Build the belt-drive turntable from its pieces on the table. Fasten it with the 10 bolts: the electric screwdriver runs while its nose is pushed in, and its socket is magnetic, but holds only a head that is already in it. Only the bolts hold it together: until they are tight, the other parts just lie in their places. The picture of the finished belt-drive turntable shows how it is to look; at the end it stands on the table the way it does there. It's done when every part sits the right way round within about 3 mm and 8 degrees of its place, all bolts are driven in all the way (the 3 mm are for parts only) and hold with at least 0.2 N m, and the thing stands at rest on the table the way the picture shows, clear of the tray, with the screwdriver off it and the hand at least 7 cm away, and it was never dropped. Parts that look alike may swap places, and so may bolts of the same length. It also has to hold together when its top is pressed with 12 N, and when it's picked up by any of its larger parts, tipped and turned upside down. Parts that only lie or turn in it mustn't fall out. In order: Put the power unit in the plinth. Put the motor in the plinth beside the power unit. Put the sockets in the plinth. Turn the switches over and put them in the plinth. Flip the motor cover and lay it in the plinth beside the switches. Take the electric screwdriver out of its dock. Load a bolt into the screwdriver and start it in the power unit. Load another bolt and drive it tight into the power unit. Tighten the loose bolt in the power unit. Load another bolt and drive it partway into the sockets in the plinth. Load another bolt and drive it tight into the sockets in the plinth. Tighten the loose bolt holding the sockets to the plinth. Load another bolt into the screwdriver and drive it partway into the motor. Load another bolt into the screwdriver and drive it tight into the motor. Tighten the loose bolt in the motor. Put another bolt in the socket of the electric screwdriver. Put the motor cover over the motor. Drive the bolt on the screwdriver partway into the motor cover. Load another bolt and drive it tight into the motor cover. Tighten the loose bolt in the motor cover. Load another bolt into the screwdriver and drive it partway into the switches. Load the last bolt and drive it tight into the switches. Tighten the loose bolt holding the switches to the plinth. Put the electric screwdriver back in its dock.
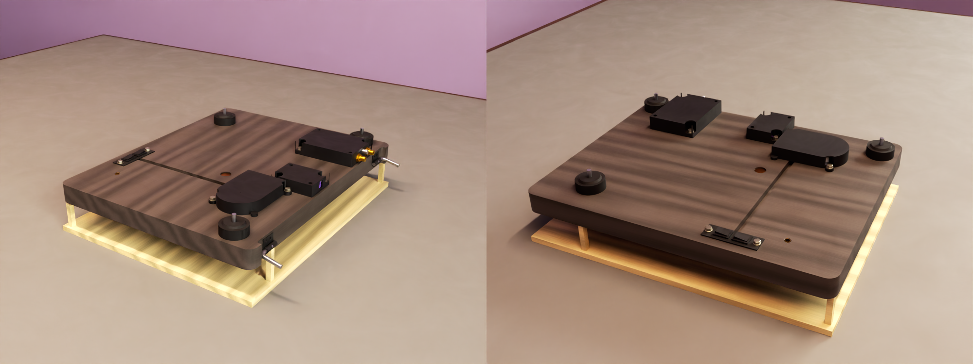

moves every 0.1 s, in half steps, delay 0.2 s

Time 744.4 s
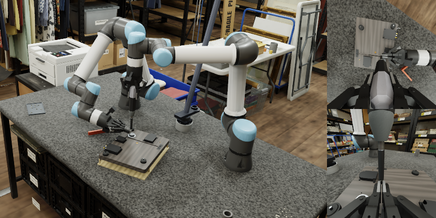C526 R474730643595522477476499403002 L477681643499600500403499524032

L498500499
L496500499
L496500502
L499498504
L503498505
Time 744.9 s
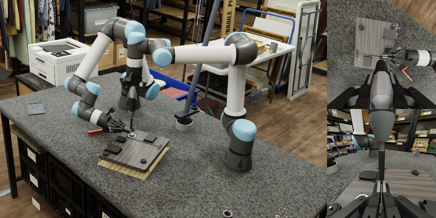C526 R474730643595522477476499403002 L477681642500600500403500524032

L504498501
L503498497
L501500496
L498500496
L496500499
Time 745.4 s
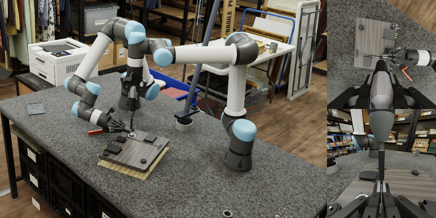C526 R474730643595522477476499403002 L477681643499600499403499524032

L496500502
L500498503
L503500503
L504500501
hold
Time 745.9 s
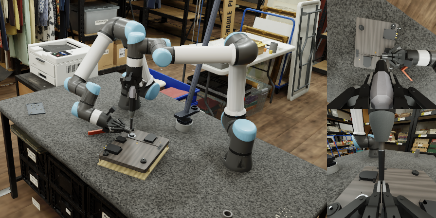C526 R474730643595522477476499403002 L477681643500600499403500524032

L501498498
L500498497
L498500499
L497500500
L499500502
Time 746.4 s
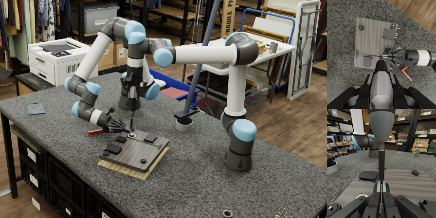C526 R474730643595522477476499403002 L477681642499600500403499524032

L500498503
hold
L500498500
L500500500500528500500
L500500500500566500500
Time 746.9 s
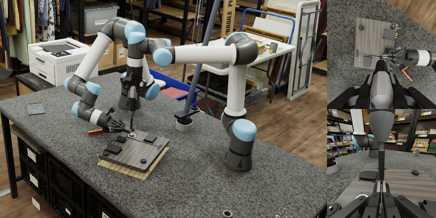C526 R474730643595522477476499403002 L477681643499600499403500524032

L500500500500588500500
L498500499500594500500
L498500499500598500500
L498500499500600500500
L499500502502600501500
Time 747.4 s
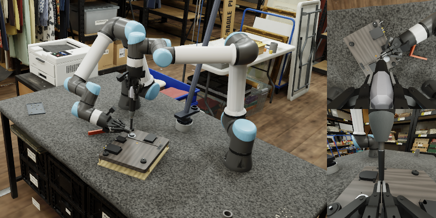C526 R474730643595522477476499403002 L477681643500600500441500581033

L499502502502600501500
L499502502502590501500
L500500500502578501500
L500500500502534501500
L500500500502476501500
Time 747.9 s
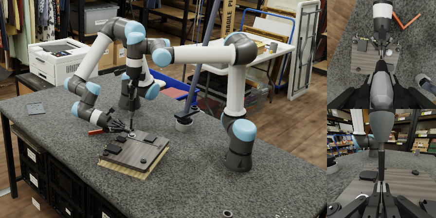C526 R474730643595522477476499403002 L477681643501600500528500596033

L500500500502440501500
L500500500502430501500
L500500500500436500500
L500500500500448500500
L500500500500468500500
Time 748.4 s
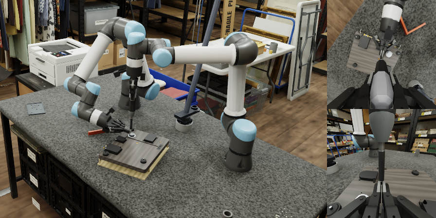C526 R474730643595522477476499403002 L477681643500600500495500600033

hold
L500498500500498500500
hold
hold
hold
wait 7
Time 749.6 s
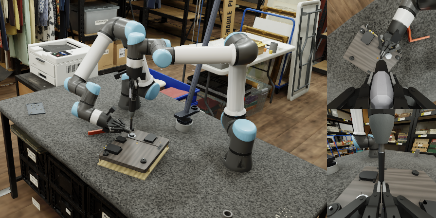C526 R474730643595522477476499403002 L477681643500600500475500597032

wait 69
R500500500500500500514
hold
hold
R500500500500500500488
L500494500
L500488500
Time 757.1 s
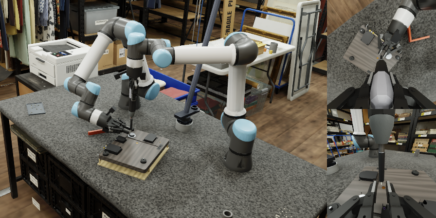C526 R474730643595522477476499403020 L477681643500600500475500597032

L500478500
L500466500
L502462501
L500468500
L500476500
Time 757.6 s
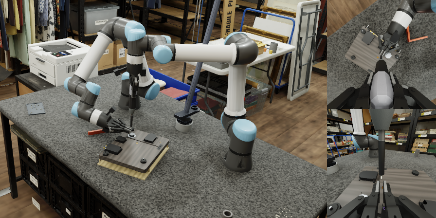C526 R474730643595522477476499403006 L477676643500600500475500597032

L500486500
hold
hold
hold
hold
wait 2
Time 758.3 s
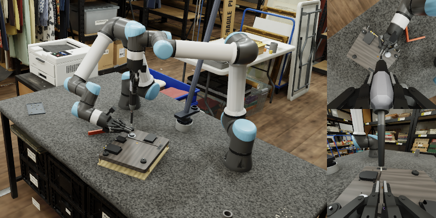C526 R474730643595522477476499403006 L477672643500600500475500597032

hold
hold
hold
hold
hold
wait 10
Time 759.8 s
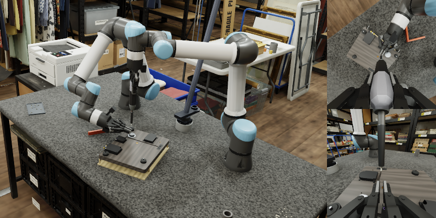C526 R474730643595522477476499403006 L477672643500600500475500597032

hold
hold
hold
hold
hold
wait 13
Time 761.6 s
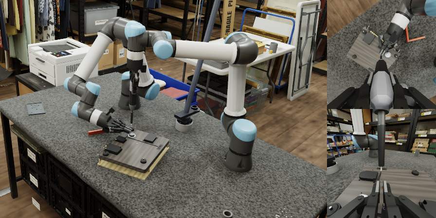C526 R474730643595522477476499403006 L477672643500600500475500597032

hold
hold
hold
hold
hold
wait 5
